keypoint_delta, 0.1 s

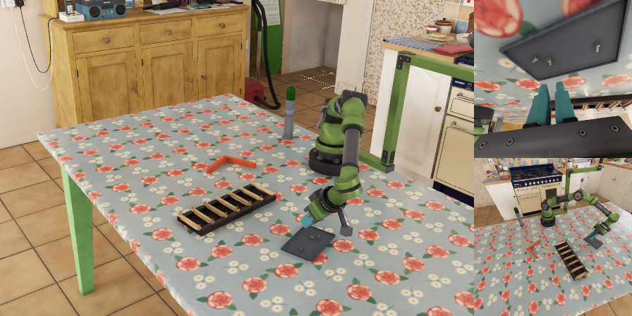R 214 761 1184, -32 80 51, -77 9 -63, 13. Camera 814, 1 43 90, 100 -2 0

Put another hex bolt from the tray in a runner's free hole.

R505509497504507492501502496
